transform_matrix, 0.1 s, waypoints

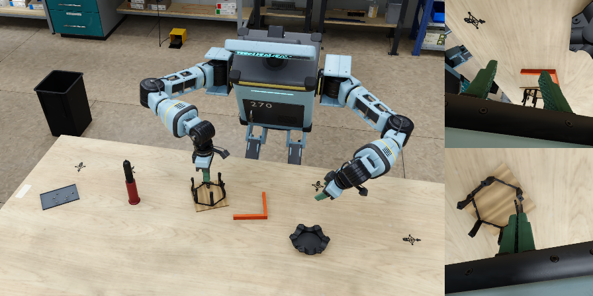R 530 -191 909, 5 4 -100, 100 5 6, 2. L 513 243 910, -35 -45 -82, 90 -39 -17, 63. Base. Camera 1745 185 2098, -75 -19 -64, -23 97 -3
right matrix: -0.053 0.997 0.053 0.530 0.998 0.051 0.045 -0.191 0.042 0.055 -0.998 0.909; gripper: 0.002
left matrix: 0.243 0.905 -0.351 0.513 0.803 -0.390 -0.451 0.243 -0.545 -0.172 -0.821 0.910; gripper: 0.063
base: 0.000 0.000 0.000

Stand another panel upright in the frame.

right matrix: -0.035 0.998 0.048 0.539 0.999 0.034 0.036 -0.206 0.034 0.049 -0.998 0.886; gripper: 0.000
left matrix: 0.208 0.926 -0.314 0.516 0.861 -0.325 -0.390 0.295 -0.464 -0.189 -0.866 0.896
